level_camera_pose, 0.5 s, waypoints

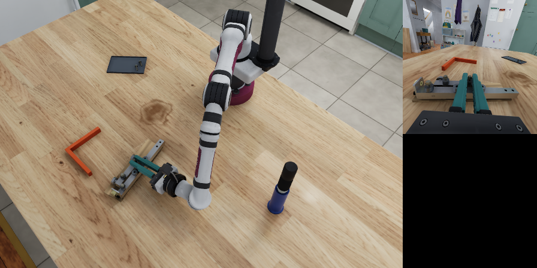R -205 890 560, -80 14 58, 59 -1 81, 11. Camera 940, 0 80 60, 100 0 0
R449723390420514558559499581011

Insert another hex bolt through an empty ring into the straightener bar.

R449723390420514558559499581026
